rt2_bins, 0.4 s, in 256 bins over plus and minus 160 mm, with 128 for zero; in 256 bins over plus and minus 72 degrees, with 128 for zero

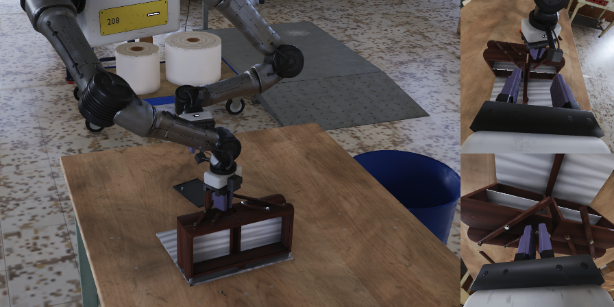R 466 36 181, 1 1 -100, -23 97 0, 10. L 308 81 274, 90 -25 -36, -27 -96 0, 54. Base. Camera 1778 -906 1174, -71 52 -46, 58 81 2

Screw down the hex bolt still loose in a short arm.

0 127 129 128 128 128 219 227 128 128 128 128 128 128 108 128 128 128
